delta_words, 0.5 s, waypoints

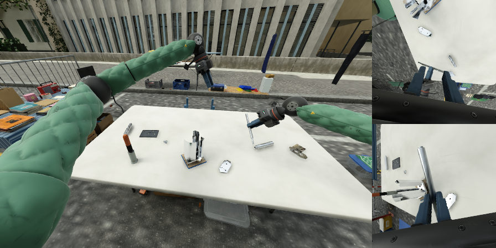R 362 402 570, -56 75 36, 83 54 15, 11. L 130 201 675, 41 88 -23, 43 4 90, 35. Base. Camera 679, 0 56 83, 100 0 0

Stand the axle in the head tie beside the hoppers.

R left 101 up 54 away 44 tipaway 28 ccw 24 tipright 5 close 11 L right 28 up 10 tipnear 8 ccw 12 tipleft 3 B500500500
